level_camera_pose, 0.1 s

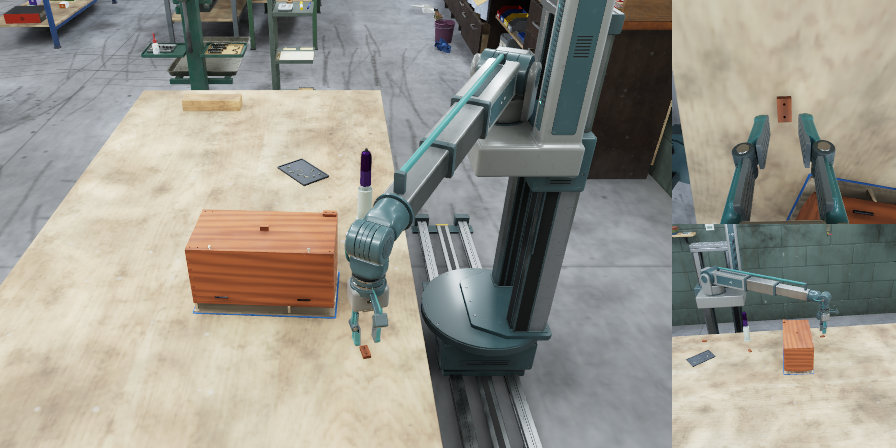R 60 848 893, 0 100 0, -97 0 -23, 28. Base. Camera 899, 0 55 84, 100 0 0
R515712473500600500403500477028 B500500500

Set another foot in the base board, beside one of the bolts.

R515719473500600500403500478028
